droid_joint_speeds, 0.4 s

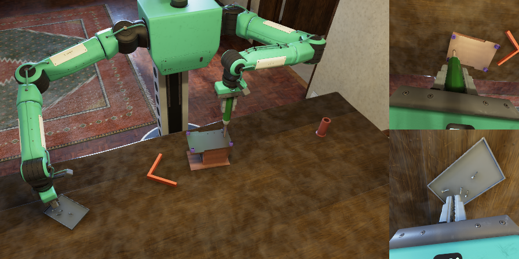R joints 60 76 -79 74 -92 71 75, 521 -671 43, -1 0 -100, 98 22 0, 6. L joints 93 27 -83 112 95 -96 -99, 487 46 285, 0 0 -100, -9 -100 0, 29. Torso joints 628. Camera 1303 -425 1096, -65 27 -71, 36 93 2

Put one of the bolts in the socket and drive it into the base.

[0.00, 0.00, 0.00, 0.00, 0.00, 0.00, 0.00, 0.93, 0.02, 0.00, 0.02, -0.01, 0.02, -0.02, 0.00, 0.99, 0.000]
